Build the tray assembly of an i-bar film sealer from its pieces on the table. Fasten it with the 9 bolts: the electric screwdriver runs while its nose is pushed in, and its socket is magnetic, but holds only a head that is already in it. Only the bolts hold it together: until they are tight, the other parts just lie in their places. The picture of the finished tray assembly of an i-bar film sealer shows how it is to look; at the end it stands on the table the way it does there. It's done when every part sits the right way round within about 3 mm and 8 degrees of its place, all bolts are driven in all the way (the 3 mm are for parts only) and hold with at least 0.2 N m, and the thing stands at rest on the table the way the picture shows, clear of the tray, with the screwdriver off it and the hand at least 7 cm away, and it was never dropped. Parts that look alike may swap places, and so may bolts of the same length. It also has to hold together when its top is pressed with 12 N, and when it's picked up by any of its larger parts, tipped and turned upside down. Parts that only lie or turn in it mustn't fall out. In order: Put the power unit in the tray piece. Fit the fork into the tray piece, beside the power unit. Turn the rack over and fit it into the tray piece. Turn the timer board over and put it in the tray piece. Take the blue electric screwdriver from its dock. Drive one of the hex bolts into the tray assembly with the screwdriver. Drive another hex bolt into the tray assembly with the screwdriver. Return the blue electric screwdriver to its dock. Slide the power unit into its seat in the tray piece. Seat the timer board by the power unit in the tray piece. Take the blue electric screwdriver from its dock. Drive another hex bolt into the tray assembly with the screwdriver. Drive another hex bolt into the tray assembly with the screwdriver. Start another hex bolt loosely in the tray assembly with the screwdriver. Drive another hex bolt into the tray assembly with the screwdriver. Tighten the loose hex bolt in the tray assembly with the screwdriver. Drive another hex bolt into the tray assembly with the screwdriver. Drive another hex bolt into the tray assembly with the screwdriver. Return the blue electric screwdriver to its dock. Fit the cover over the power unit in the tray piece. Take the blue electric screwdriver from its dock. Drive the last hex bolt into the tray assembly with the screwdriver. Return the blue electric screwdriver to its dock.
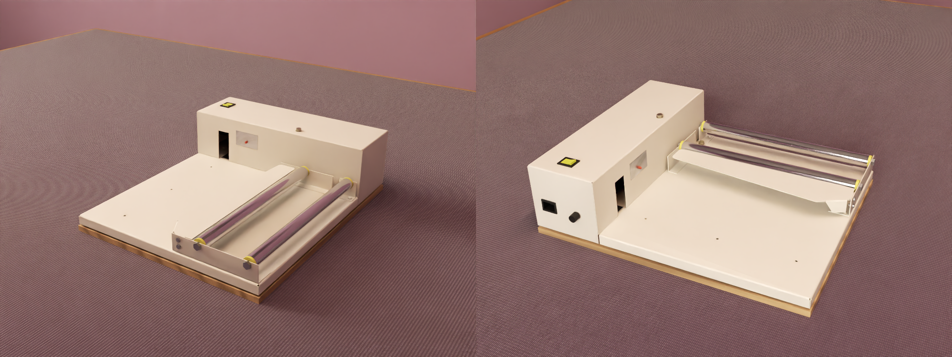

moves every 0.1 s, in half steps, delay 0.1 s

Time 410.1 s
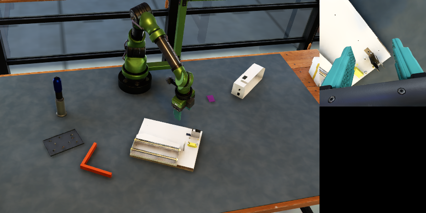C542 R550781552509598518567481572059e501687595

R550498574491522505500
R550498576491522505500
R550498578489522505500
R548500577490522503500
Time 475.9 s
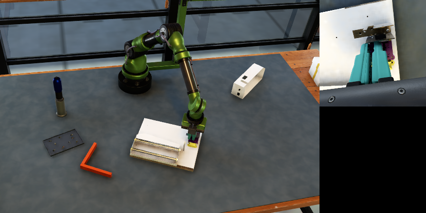C542 R559802533505599517597500474007e529704583

hold
hold
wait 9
R500500500500502500514
R500500500500502500507
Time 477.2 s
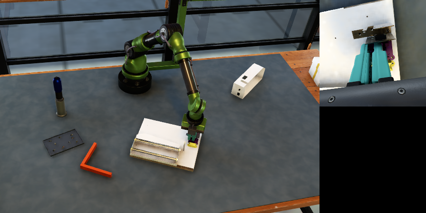C542 R559803533505598517596500474007e529704583

hold
hold
hold
hold
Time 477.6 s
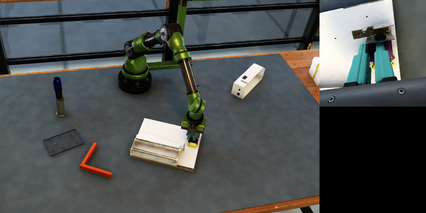C542 R559803533505598517596500473014e529704583

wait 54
R500494500
R500484500
R496472497
R490462497500498502540
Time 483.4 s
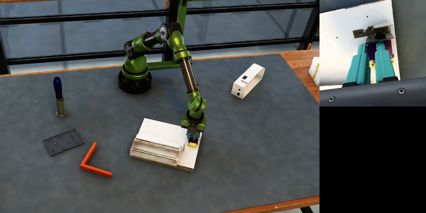C542 R558799533505599516596499474014e528703584

R478458501499492504540
R463458503501486506540
R442462510503480510540
R424466520504476513540
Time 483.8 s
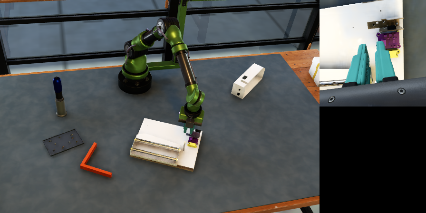C542 R550790533498599517598505483027e525698587

R414468524504472513533
R408468523506468515500
R406470523508468517500
R404474525510468516500
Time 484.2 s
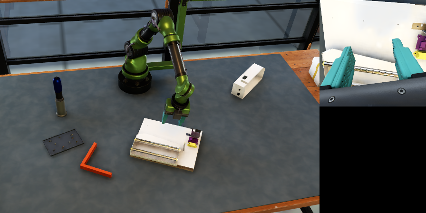C542 R530783538484597519599515506060e518692593

R401478526512468516500
R401482526512468516500
R403484527514468516500
R404484525514468516500
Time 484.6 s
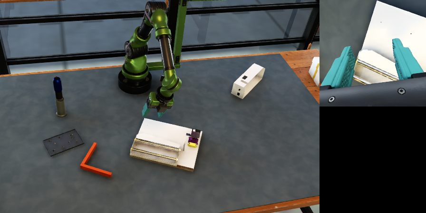C542 R509779544468592521592525532060e512687597

R404482525516470516500
R402482524518470517500
R401484526518470515500
R399488526518472515500
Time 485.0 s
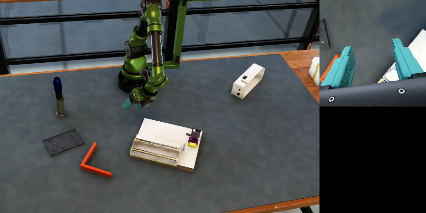C542 R487775550452585523578529555060e507685601

R400490524520472515500
R402492524522472515500
R403494527522474515500
R401496528524474516500
